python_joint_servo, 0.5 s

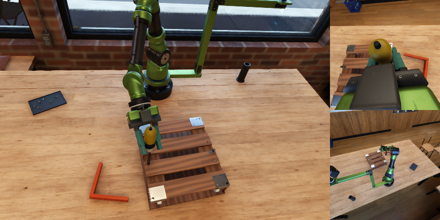R joints 51 12 33 122 83 26 -122, 484 -71 205, 79 21 -57, 26 -97 0, 40. Camera 837 -120 778, -66 14 -74, 12 99 8
arm.servo_j([0.887, 0.209, 0.577, 2.125, 1.450, 0.448, -2.132])
arm.gripper.move(0.040)

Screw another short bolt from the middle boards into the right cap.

arm.servo_j([0.885, 0.215, 0.576, 2.124, 1.450, 0.444, -2.133])
arm.gripper.move(0.024)
